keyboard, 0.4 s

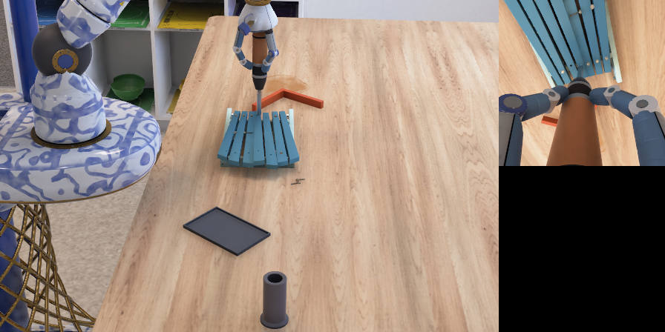R 20 733 1836, 1 100 -1, -64 1 77, 28, tips 0 -25 146, 17 8 144, -18 15 146. Base. Camera 903, 0 48 88, 100 0 0

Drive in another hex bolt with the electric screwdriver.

> a2 w2 k1 l1 x15
